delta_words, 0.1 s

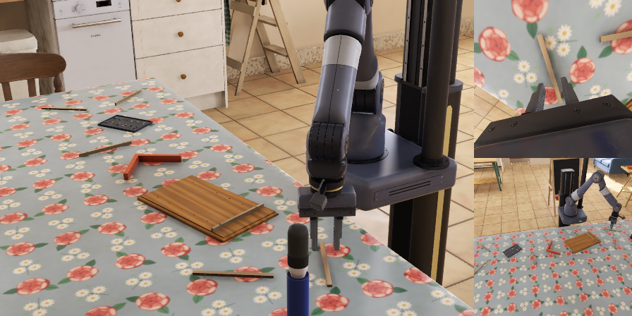R 157 729 1235, 0 100 0, -100 0 0, 34. Base. Camera 773, -1 40 92, 100 3 0

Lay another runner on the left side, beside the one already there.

R down 2 near 1 close 4
